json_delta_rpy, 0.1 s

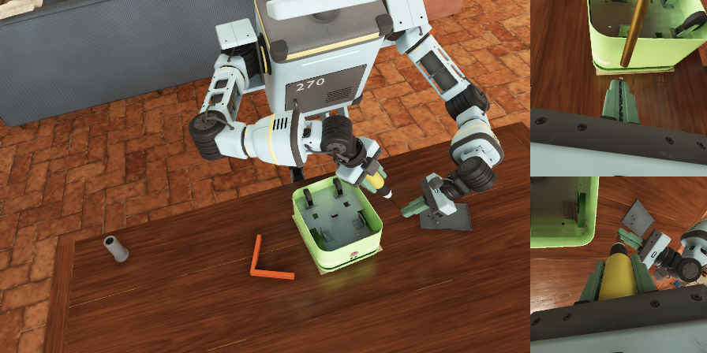R 525 -7 1046, 9 48 -87, -52 77 37, 36. L 540 93 883, -13 -73 -67, -98 17 0, 2. Base. Camera 1095 -323 1862, -64 5 -77, 23 97 -13

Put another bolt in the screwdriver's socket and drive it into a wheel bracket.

{"right": {"position": {"x": -0.4, "y": 0.8, "z": 0.5}, "grip": 0.23}, "left": {"grip": 0.00}}
